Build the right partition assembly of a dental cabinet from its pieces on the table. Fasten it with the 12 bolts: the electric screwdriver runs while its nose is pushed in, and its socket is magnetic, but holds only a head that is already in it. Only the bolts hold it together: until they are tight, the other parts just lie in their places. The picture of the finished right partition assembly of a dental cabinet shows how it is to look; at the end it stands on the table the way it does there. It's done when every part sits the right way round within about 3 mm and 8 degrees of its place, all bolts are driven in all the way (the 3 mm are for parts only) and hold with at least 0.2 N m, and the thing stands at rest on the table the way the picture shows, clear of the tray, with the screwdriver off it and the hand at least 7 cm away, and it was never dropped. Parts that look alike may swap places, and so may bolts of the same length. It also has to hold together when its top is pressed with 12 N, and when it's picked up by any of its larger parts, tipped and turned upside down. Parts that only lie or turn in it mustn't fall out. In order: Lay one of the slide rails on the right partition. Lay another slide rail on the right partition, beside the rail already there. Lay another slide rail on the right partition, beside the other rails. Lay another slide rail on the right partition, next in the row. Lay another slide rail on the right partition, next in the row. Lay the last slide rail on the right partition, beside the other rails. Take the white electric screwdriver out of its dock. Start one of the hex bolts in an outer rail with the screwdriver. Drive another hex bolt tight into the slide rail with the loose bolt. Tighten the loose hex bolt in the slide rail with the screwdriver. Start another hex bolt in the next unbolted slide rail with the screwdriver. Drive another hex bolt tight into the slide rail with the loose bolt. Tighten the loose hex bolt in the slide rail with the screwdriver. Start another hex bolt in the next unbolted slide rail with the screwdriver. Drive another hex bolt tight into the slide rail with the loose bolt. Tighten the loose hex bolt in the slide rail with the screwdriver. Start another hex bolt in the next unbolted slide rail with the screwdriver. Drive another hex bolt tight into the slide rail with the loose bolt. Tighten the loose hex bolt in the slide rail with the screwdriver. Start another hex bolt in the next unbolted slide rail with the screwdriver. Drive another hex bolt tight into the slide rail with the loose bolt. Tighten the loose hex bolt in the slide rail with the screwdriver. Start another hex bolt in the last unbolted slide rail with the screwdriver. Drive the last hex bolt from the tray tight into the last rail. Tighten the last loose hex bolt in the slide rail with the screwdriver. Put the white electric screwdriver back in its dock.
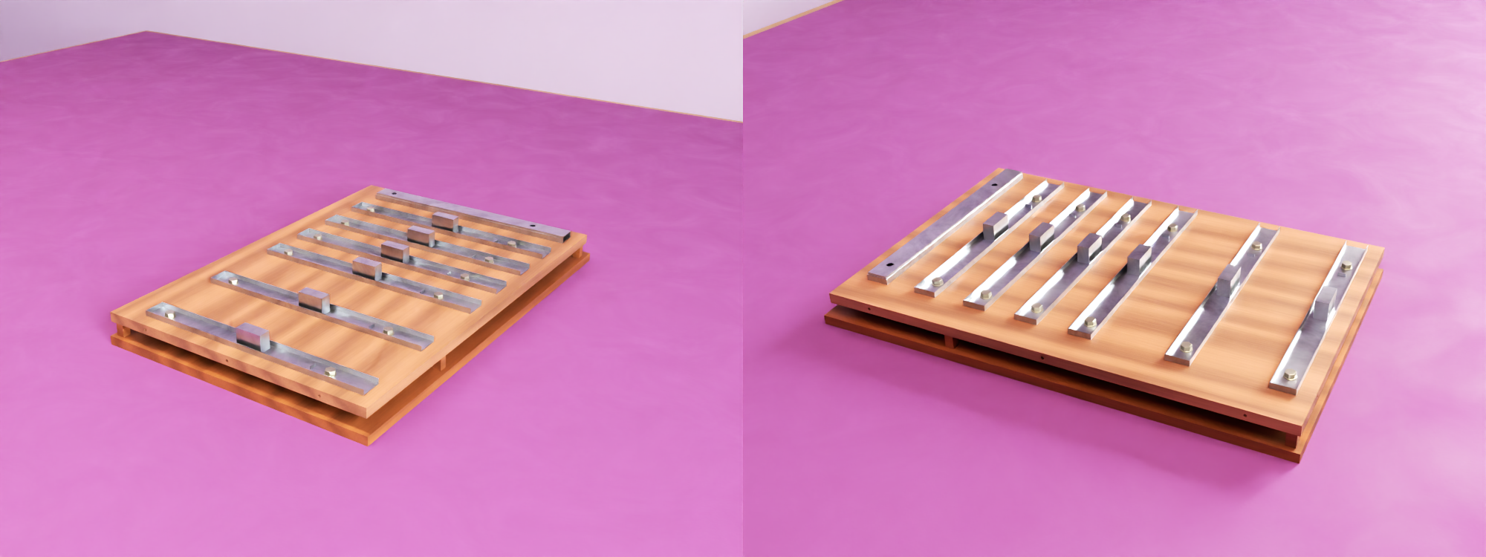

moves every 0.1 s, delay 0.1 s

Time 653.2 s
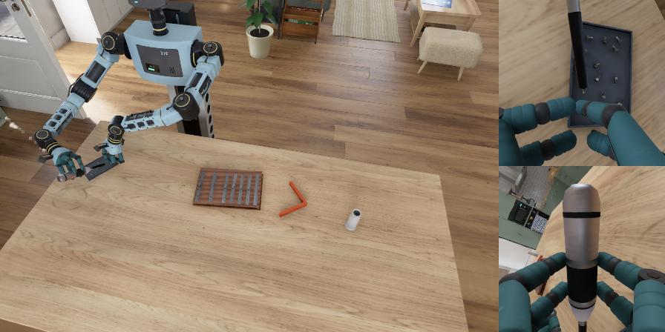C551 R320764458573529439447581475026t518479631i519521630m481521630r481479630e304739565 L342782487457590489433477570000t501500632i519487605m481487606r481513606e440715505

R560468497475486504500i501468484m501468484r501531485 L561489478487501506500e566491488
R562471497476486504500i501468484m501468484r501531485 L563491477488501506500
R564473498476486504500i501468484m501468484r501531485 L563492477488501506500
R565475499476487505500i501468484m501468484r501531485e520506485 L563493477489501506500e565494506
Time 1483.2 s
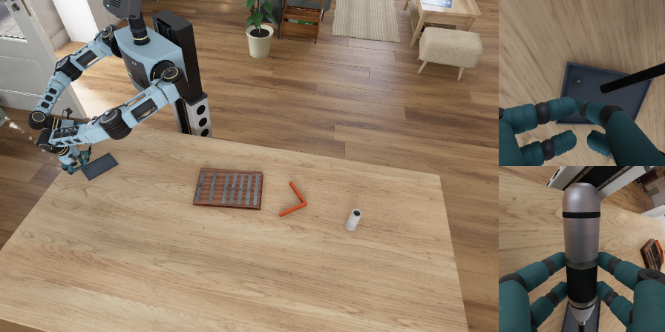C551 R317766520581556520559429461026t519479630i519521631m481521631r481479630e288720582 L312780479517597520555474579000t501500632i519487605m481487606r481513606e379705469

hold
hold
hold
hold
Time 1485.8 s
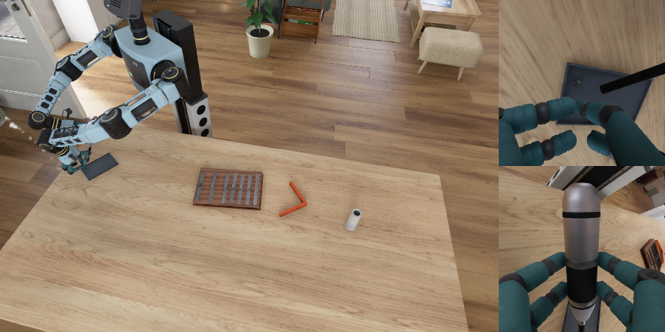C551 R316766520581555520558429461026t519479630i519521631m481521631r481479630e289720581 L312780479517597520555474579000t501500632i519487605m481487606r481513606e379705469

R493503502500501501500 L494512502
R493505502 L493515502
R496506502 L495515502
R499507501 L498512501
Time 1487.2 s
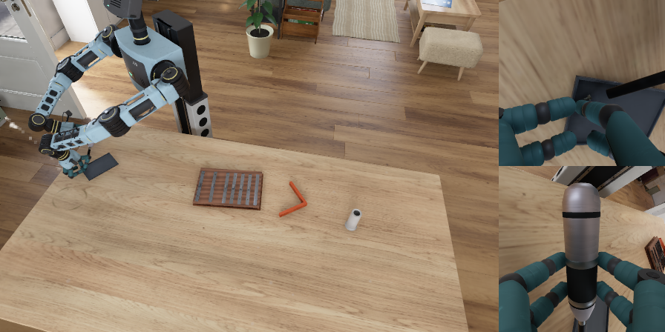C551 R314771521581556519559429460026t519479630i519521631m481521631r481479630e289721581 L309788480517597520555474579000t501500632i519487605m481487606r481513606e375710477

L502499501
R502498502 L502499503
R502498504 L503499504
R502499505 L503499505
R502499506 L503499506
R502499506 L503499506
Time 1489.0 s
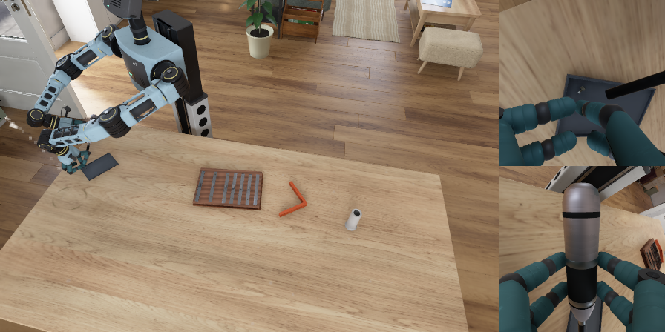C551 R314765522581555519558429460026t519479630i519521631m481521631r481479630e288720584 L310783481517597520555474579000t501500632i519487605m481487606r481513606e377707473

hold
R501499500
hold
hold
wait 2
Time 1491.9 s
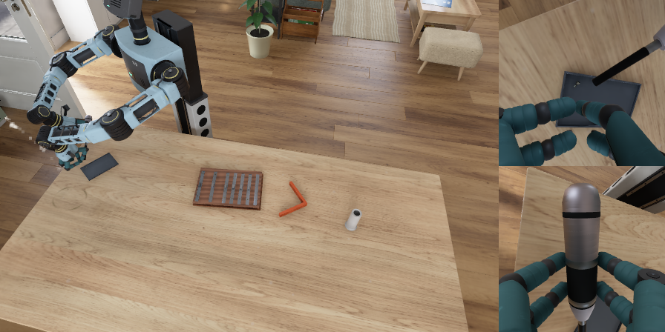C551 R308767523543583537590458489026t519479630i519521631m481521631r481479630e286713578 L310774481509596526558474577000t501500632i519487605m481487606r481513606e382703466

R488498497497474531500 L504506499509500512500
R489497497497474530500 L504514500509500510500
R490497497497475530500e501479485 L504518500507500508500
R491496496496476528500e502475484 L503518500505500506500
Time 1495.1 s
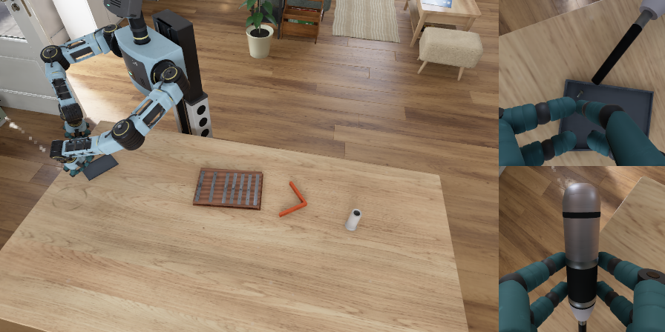C551 R299768521465588533589520541026t519479630i519521631m481521631r481479630e287699568 L310784481492592539563474573000t501500632i519487605m481487606r481513606e391711460

R503511498 L501513501
R502507499 L501509501
R502504500 L501507501
R501503500 L501505501
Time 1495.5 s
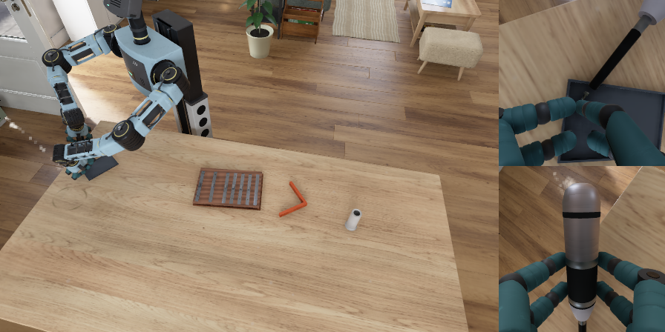C551 R300772519465588533589520540026t519479630i519521631m481521631r481479630e289702566 L310788481492592539563474573000t501500632i519487605m481487606r481513606e390713462

R501502500 L501504501
R501502500 L501505501
R500502501
R500501501 L501505501500500500500
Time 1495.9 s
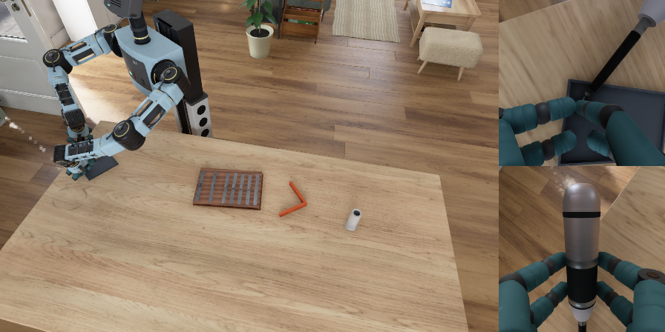C551 R300774519465588533589520540026t519479630i519521631m481521631r481479630e289702566 L310789481492592539563474573000t501500632i519487605m481487606r481513606e390714462

hold
hold
hold
R500499500
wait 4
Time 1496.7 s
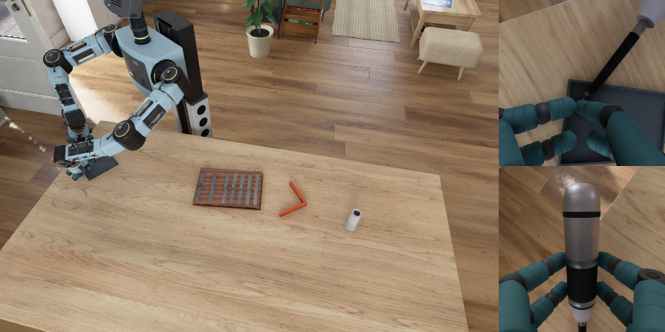C551 R300774519465588532589520540026t519479630i519521631m481521631r481479630e289703566 L310789481491591540563474573000t501500632i519487605m481487606r481513606e390714462

L501505501
hold
R500500500
R499501499
R499502499
R500501498 Lt501500500
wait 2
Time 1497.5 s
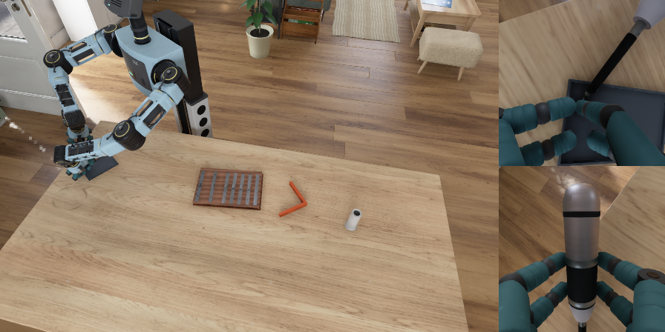C551 R300775519465588532589520540026t519479630i519521631m481521631r481479630e289703566 L310789481491591540563474573000t501500632i519487605m481487606r481513606e390714462

hold
R500500501
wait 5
Lt500499500
hold
hold
R500500500
R500501499
R500501498
R500500498
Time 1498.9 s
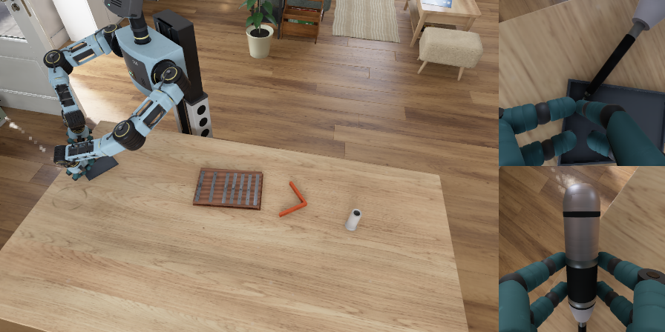C551 R300775518465588532589520540026t519479630i519521631m481521631r481479630e289703565 L310789481491591540563474573000t501500632i519487605m481487606r481513606e390714462

R501500498
R501500498
R501500498
R501500498
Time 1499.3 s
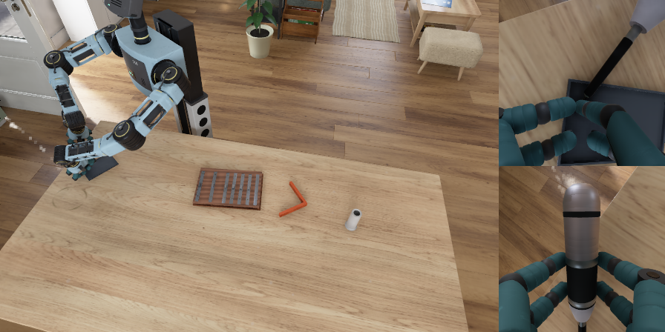C551 R300775517465588532589520540026t519479630i519521631m481521631r481479630e290703565 L310789481491591540563474573000t501500632i519487605m481487606r481513606e390714462

R501499498
R501499498
hold
Lt500500501
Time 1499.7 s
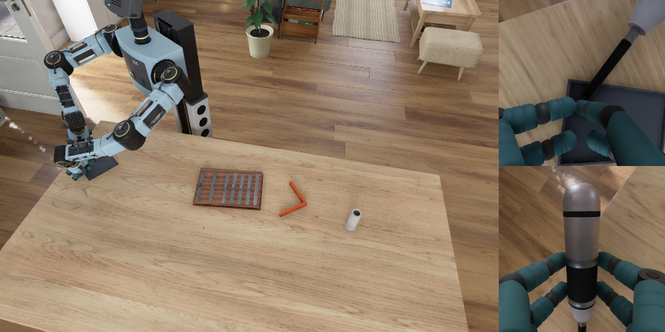C551 R300775517465588532589520540026t519479630i519521631m481521631r481479630e290703564 L310789481491591540563474573000t501499632i519487605m481487606r481513606e390714462

R500499500
R500497501 L501504501
R499494503 L500498500500500500500t500502501
R499491504e497493502 L500493500
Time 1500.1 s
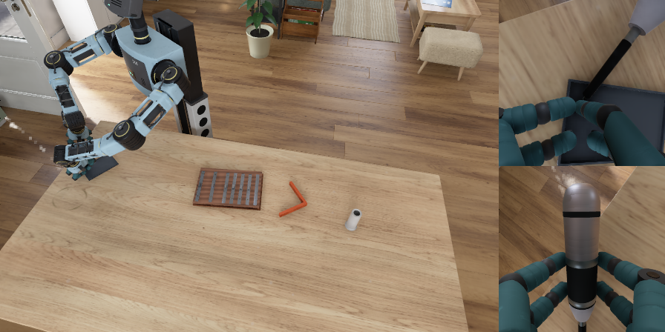C551 R300775517465588532589520540026t519479630i519521631m481521631r481479630e290703564 L310789481491591540563474573000t501499633i519487605m481487606r481513606e390714462

R499489505 L500492500t500501500
R500488505 L501493501
R501490504 Lt500499499
hold
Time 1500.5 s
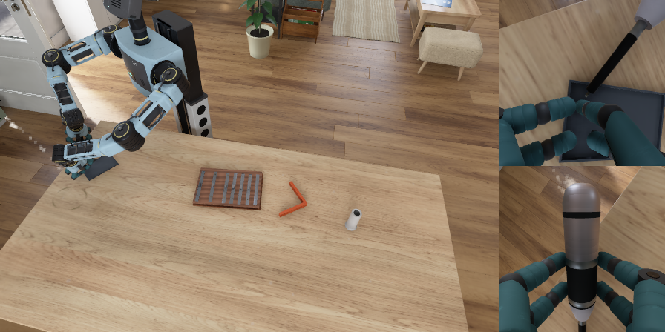C551 R300772518465588533589520540026t519479630i519521631m481521631r481479630e289701565 L310787481491591540563474573000t501500633i519487605m481487606r481513606e391714461

hold
hold
hold
hold
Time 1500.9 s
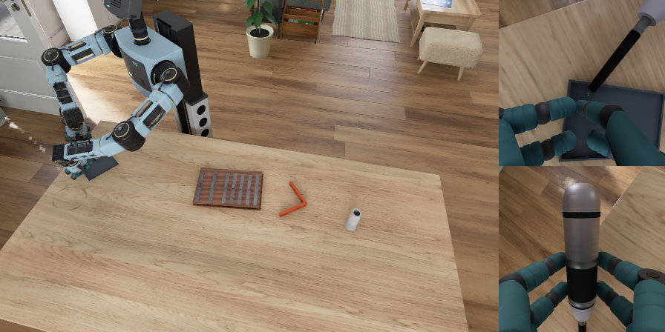C551 R300771518465588533589520540026t519479630i519521631m481521631r481479630e288701566 L310787481492591540563474573000t501500632i519487605m481487606r481513606e391713461

hold
hold
hold
hold
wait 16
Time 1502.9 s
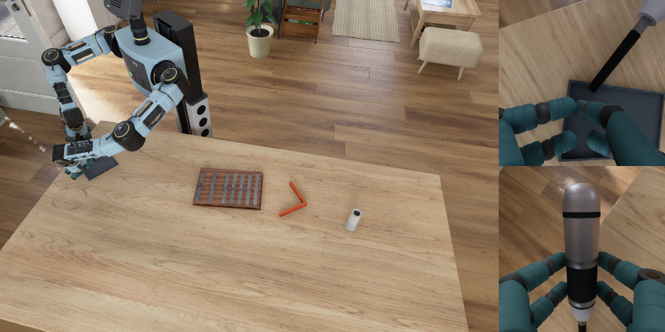C551 R300771518465588533589520540026t519479630i519521631m481521631r481479630e288701566 L310787481492591540563474573000t501500632i519487605m481487606r481513606e391713461

hold
hold
hold
hold
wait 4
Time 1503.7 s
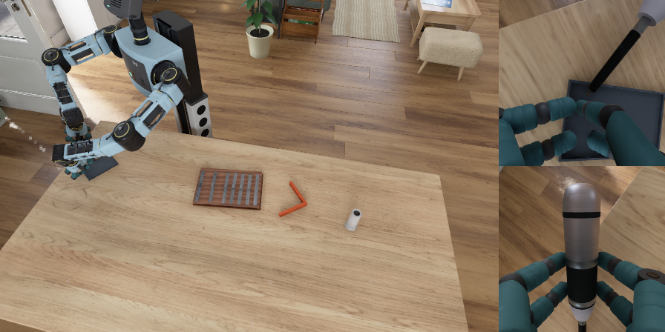C551 R300771518465588533589520540026t519479630i519521631m481521631r481479630e288701566 L310787481492591540563474573000t501500632i519487605m481487606r481513606e391713461

hold
hold
hold
hold
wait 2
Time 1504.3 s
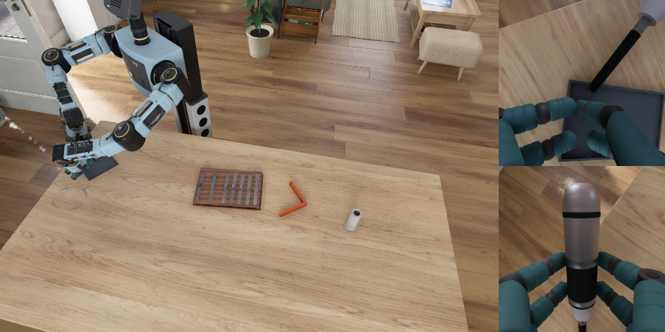C551 R300771518465588533589520540026t519479630i519521631m481521631r481479630e288701566 L310787481492591540563474573000t501500632i519487605m481487606r481513606e391713461

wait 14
Ri501468483m501468485
hold
hold
hold
hold
hold
hold
hold
hold
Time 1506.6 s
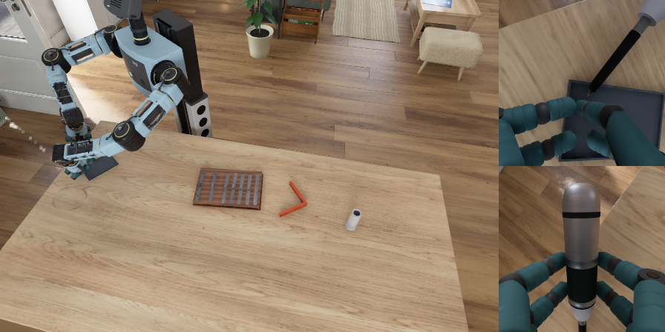C551 R300771518465588533589520540026t519479630i519521630m481521631r481479630e288701566 L310787481492591540563474573000t501500632i519487605m481487606r481513606e391713461

hold
R501496501 L501498501
R502491502500501500500 L501495501
R506488505501504498500 L502492500
R514487511502511494500e498492502 L503489500500499501500
R523488516504519489500e498492503 L505488498500497503500
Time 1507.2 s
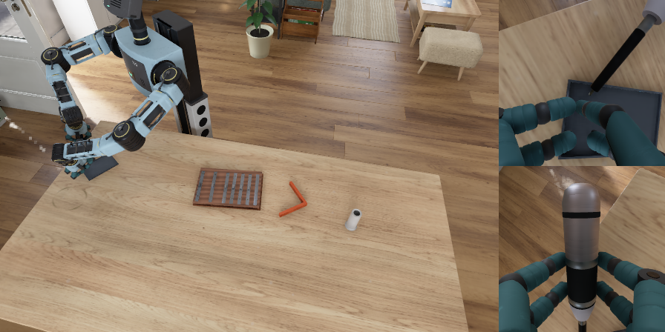C551 R301769519467588534591519538026t519479630i519521630m481521631r481479630e288700566 L310786481491591540563474573000t501500632i519487605m481487606r481513606e391713461

R533488518505527484500 L510489495500494505500
R540488517507532481500 L515490492500492507500
R544488512508535479500 L519491490500491508500
R545487505508535479500e499513505 L522490488500490509500e540494477
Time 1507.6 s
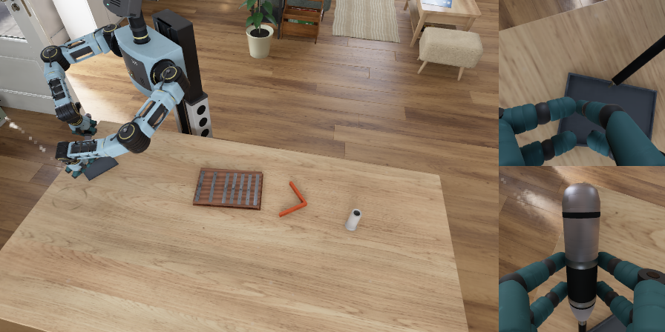C551 R312765525495589545600501510026t519479630i519521630m481521631r481479630e287699568 L313782479483591538559478577000t501500632i519487605m481487606r481513606e397711456

R544486497508536479500 L526490486500490510500
R544484490508536479500 L529490484500489510500
R543482482507536478500 L533490482500489510500
R542482476507536478500 L535491480500489510500
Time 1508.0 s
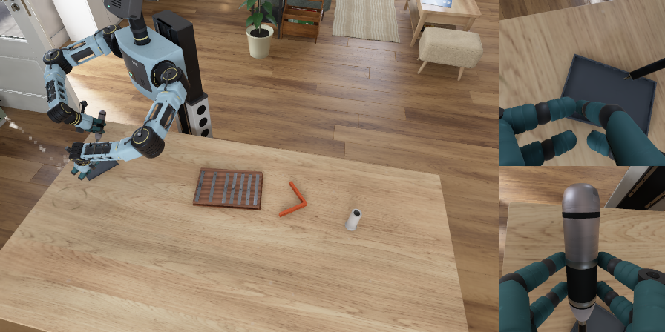C551 R328761524534582546593479469026t519479630i519521630m481521631r481479630e287704569 L321779473468588535551485584000t501500632i519487605m481487606r481513606e412709449

R540482470507536478500e505515498 L536491480500489510500
R537482465507536478500 L536492479501489510500
R534482459507536478500 L536493479501489510500
R531483454507536478500 L536493479500489509500
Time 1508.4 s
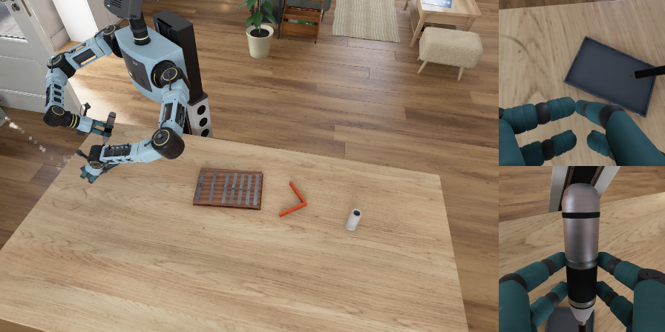C551 R341755513568566531566463434026t519479630i519521630m481521631r481479630e289709569 L333776466454584530541491591000t501500632i519487605m481487606r481513606e431707446

R529483450507536479500i501468484 L535494479500489509500
R526483446507536479500 L535494479500490510500
R522483444507536479500 L536495479500489510500
R518484441507536478500 L536495479500489510500
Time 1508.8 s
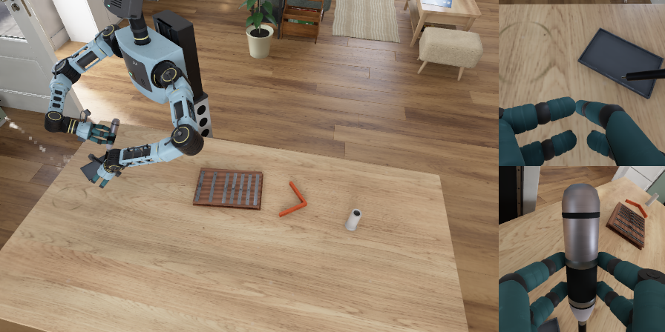C551 R351749495589546504525459412026t519479630i519521630m481521631r481479630e292716568 L344774458441578523530495595000t501500632i519487605m481487606r481513606e448705447

R513486439507536479500 L535496480499488510500
R509487437507536479500 L532496481499488510500
R505489436506535479500 L529497484499489510500
R501490436506535479500e519517489 L524498486500490510500
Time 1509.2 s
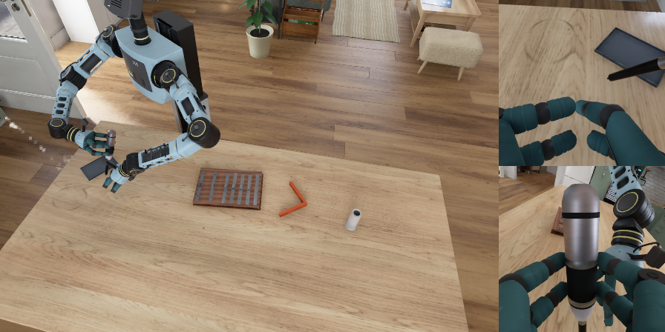C551 R356744473592526471480467408026t519479630i519521630m481521631r481479630e297723565 L355772451430570513517498598000t501500632i519487605m481487606r481513606e463701452

R498492437506535480500 L519498489500491509500
R494493438507536480500 L515499491500492507500
R490493439507536480500 L511499494500493505500
R487495445506533481500 L508499497500495504500
